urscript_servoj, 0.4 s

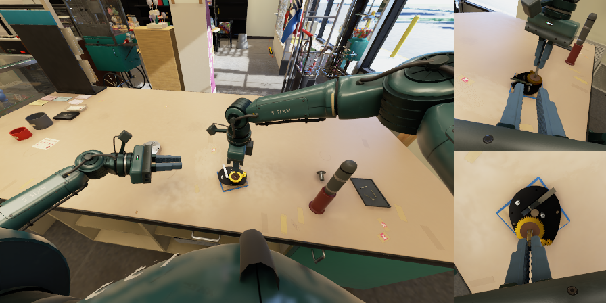R joints 103 2 -119 78 -70 65 -20, 475 30 84, 1 1 -100, 100 -3 1, 5. L joints -4 62 -8 113 -53 43 -72, 423 209 135, 40 -88 -26, -91 -42 0, 19. Torso joints 331. Base. Camera 111 11 503, 72 10 -69, 14 -99 0
servoj([1.8022, 0.0369, -2.0720, 1.3694, -1.2266, 1.1393, -0.3410]) # right
rq_move(243) # right
servoj([-0.0679, 1.0838, -0.1449, 1.9803, -0.9293, 0.7511, -1.2640]) # left
rq_move(212) # left
set_torso([0.331])
set_base([0.000, 0.000, 0.0000])

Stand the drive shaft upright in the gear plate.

servoj([1.7984, 0.0382, -2.0740, 1.3677, -1.2294, 1.1365, -0.3437]) # right
rq_move(255) # right
set_base([0.000, 0.000, -0.0001])
